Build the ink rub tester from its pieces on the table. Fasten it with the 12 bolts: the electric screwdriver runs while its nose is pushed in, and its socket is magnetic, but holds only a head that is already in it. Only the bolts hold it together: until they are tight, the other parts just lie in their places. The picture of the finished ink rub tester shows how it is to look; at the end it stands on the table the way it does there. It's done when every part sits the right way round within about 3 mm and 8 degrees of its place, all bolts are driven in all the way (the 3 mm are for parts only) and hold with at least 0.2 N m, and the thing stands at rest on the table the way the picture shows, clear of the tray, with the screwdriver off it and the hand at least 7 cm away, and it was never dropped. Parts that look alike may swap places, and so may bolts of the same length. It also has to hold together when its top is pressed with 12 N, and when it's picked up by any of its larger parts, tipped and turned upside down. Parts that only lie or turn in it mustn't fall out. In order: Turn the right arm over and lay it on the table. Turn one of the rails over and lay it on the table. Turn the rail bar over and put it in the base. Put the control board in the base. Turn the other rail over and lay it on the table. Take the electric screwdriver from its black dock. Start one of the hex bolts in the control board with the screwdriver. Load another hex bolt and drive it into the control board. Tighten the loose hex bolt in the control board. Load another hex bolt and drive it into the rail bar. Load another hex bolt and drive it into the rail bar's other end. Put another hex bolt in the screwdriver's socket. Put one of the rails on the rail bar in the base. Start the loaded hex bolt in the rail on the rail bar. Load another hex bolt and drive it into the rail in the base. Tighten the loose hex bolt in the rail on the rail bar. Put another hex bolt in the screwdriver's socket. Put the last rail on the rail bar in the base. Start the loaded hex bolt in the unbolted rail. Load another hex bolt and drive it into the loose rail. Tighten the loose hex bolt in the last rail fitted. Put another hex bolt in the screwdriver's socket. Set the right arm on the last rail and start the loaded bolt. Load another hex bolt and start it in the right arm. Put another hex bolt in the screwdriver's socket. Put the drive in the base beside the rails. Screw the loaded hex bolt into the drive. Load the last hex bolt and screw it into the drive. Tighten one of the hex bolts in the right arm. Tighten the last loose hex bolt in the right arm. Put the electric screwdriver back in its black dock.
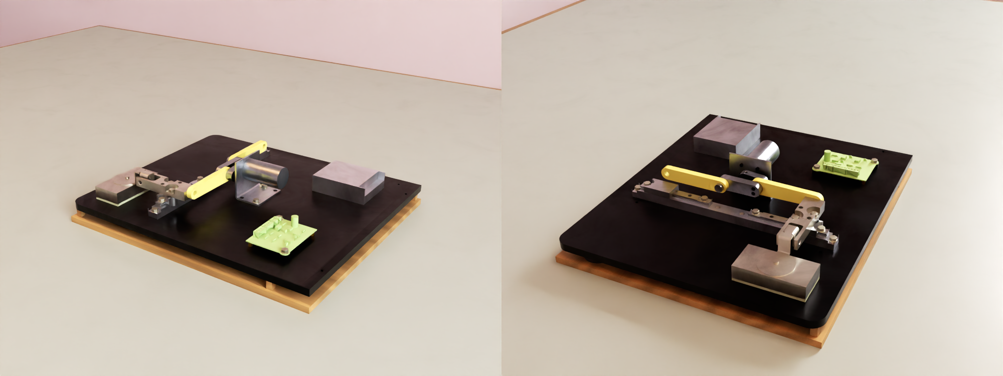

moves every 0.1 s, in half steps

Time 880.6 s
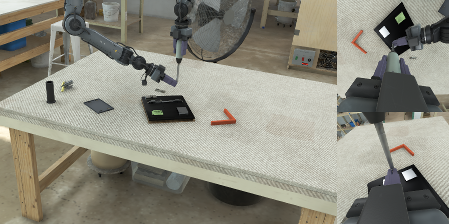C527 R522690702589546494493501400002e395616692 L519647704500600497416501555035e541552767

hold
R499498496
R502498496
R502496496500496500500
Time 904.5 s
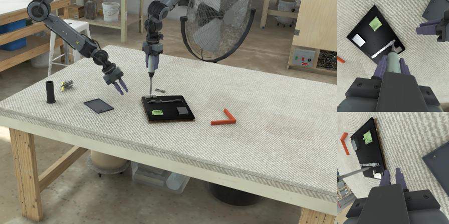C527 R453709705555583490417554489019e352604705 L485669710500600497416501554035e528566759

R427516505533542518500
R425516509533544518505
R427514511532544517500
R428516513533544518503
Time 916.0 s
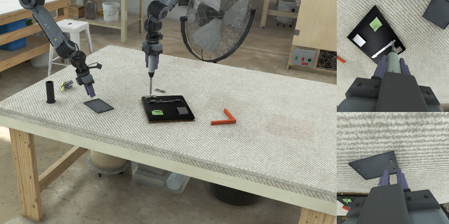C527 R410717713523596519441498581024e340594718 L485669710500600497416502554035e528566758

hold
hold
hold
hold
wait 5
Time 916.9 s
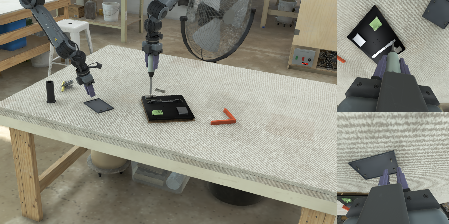C527 R410717713523596519441498581024e340594718 L485669710500600497416502554035e528566758

hold
hold
hold
hold
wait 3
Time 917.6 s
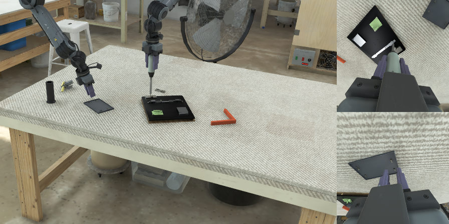C527 R410717713523596519441498581024e340594718 L485669709500600497416502554035e528566758

hold
hold
hold
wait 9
R500500500500500500494
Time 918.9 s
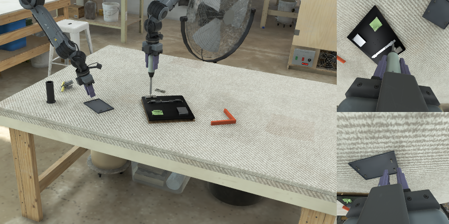C527 R410717713523596519441498581024e340594718 L485669709500600497416502554035e528566758

R502508499 L500504500
R502518499500500500485 L502512499e495502496
R502528499500498500500 L500520500
R500534497 L499524498
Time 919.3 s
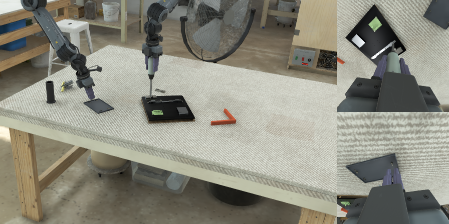C527 R411721713523596519440498580007e342596718 L485673709500600497416502554035e527567758

R502528496 L497522500
R500516500 L499514498
R500508500 L500506497
hold
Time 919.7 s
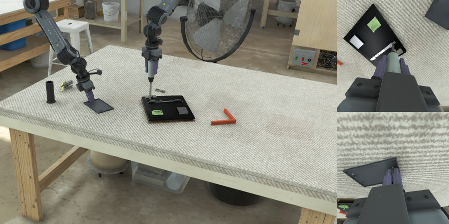C527 R411725713523596519440498580007e345599717 L485676709500600497416502554035e525569758

hold
hold
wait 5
R503502500 L500500500
R503504500 L500502500
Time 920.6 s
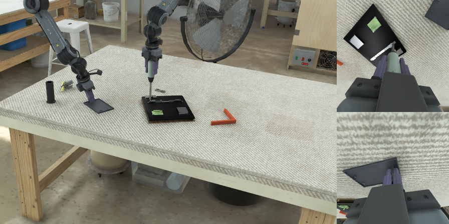C527 R411725713523596519440498580007e345599717 L485676709500600497416502554035e525569758

L500502500
R500504500 L500502500
R500504500 L500504500
R501504502 L500504500
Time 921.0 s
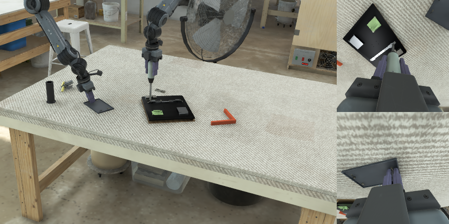C527 R411726713523596519440498580007e346599717 L485677709500600497416502554035e525570758

hold
hold
R500502500500500500493
hold
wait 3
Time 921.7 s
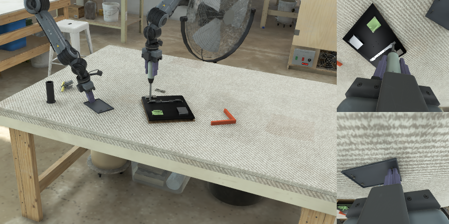C527 R411726713523596519440498580002e346599718 L485678709500600497416502554035e525570758

hold
hold
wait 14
L500500500
L500502500
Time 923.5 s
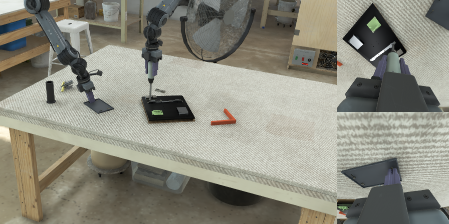C527 R411726713523596519440498580002e346599718 L485678709500600497416502554035e525570758

L500502500
hold
hold
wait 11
L500500500
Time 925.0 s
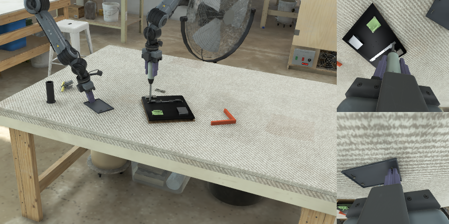C527 R411726713523596519440498580002e346599718 L485678709500600497416502554035e524570758

hold
L500502500
hold
L500500500
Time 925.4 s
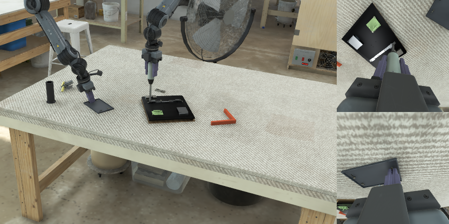C527 R411726713523596519440498580002e346599718 L484679709500600497416502554035e524571758

hold
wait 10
L500504500
L500506500
L500506500
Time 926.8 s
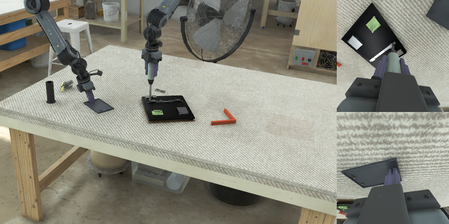C527 R411726713523596519440498580002e346599718 L485679709500600497416501554035e524571758

L501506502
L501506502
hold
L498506501
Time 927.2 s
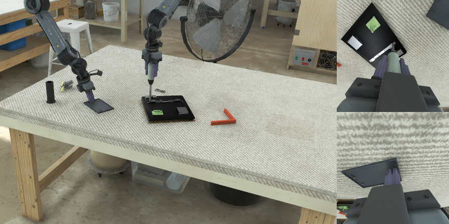C527 R411726713523596519440498580002e346599718 L485679709500600497416501554035e524571758

hold
L500506500
hold
L501506502
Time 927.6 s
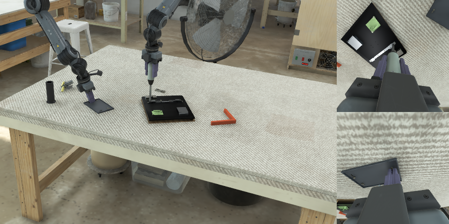C527 R411726713523596519440498580002e346599718 L485680709500600498416501554035e524571758

L502506503
hold
L501506502
L500506500
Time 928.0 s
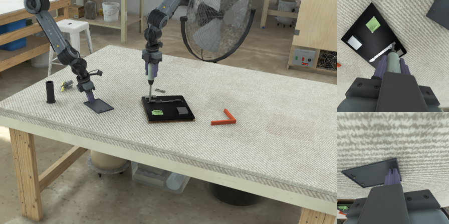C527 R411726713523596519440498580002e346599718 L485680709500600497416501554035e524571758

hold
hold
hold
hold
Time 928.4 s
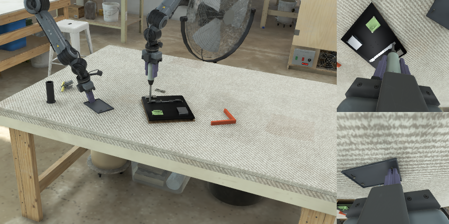C527 R411726713523596519440498580002e346599718 L485680709500600497416501554035e524571758

hold
hold
hold
hold
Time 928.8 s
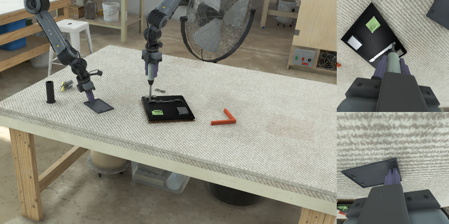C527 R411726713523596519440498580002e346599718 L485680709500600497416501554035e524571758

hold
hold
hold
hold
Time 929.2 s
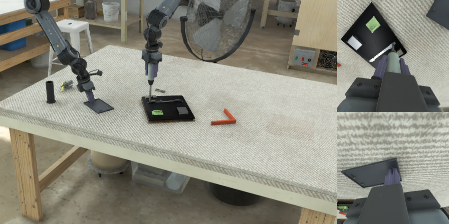C527 R411726713523596519440498580002e346599718 L485680709500600497416501554035e524571758

hold
hold
hold
R500492500 L500506500
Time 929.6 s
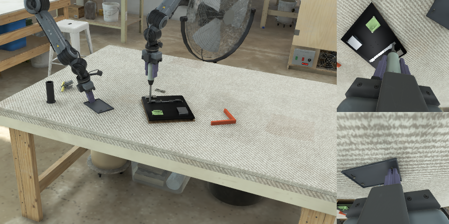C527 R411726713523596519440498580002e346599718 L485680709500600497416501554035e524571758

R499482498
R502468496499496498500e480484492 L500506500
R508458497496494498500
R520464493489488495500 L500506500
